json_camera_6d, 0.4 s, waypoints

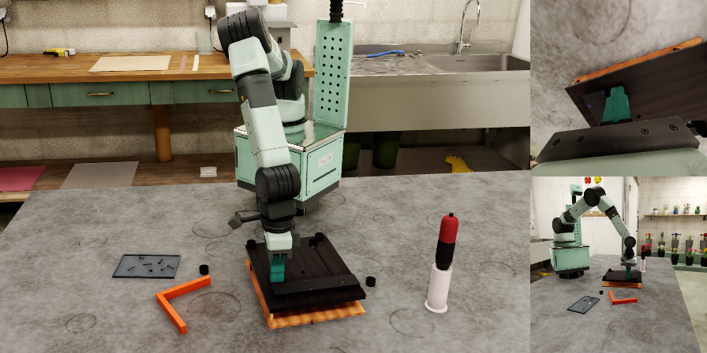R 25 216 1110, 0 91 41, -10 -41 91, 0. Camera 712, 0 -92 -40
{"arm": {"position": [0.025, 0.216, 1.110], "rotation": [-0.995, 0.043, -0.093, -0.103, -0.407, 0.908], "gripper": 0.000}}

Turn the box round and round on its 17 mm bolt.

{"arm": {"position": [0.025, 0.217, 1.106], "rotation": [-0.995, 0.035, -0.089, -0.096, -0.409, 0.907], "gripper": 0.000}}
